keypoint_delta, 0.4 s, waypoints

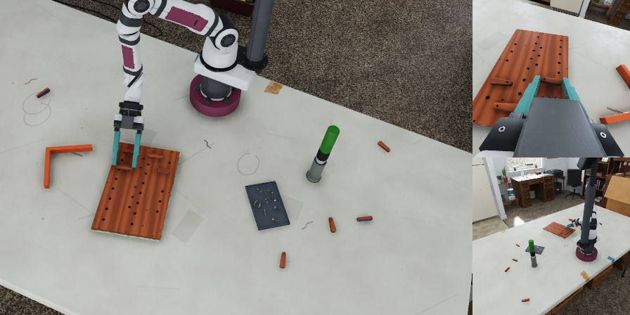R -195 1212 807, -5 59 -81, -100 0 6, 45. Camera 1255, 9 82 57, 99 -11 0

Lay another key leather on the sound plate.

R499506500490500500510501500
